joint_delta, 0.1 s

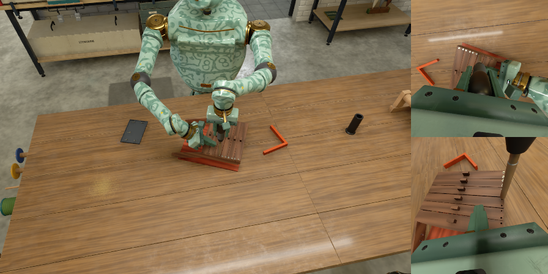R joints 84 11 -77 58 -87 73 -87, 590 74 91, -13 76 -64, 99 17 0, 0. L joints 102 9 -64 53 127 -141 -88, 641 108 228, 0 -1 -100, -4 -100 1, 34. Torso joints 227. Base. Camera 1370 120 1068, -64 -6 -77, -10 99 0

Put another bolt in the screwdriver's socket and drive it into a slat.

R499499498498498500500503 L501498500496500499499466 B500500500
